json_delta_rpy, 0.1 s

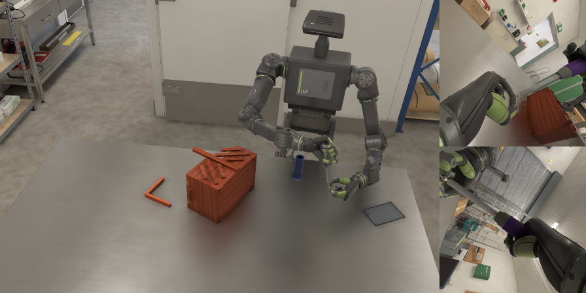R 623 133 1061, 73 68 -6, -67 73 15, 0, tips 35 63 103, 20 37 69, 6 36 68, -9 33 63, -22 38 54. L 555 126 876, 15 -99 -1, -98 -15 10, 0, tips 18 -41 105, 19 -53 107, 7 -45 63, -10 -43 56, -22 -42 51. Base. Camera 1984 52 2090, -77 -21 -60, -27 96 1

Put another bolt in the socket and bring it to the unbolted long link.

{"right": {"middle": {"middle_x": -1.1, "middle_y": 0.1, "middle_z": 0.1}}, "left": {"position": {"x": -0.2, "y": 0.1, "z": 0.6}, "rotation": {"roll": 0.8, "pitch": -0.6, "yaw": -0.3}}}
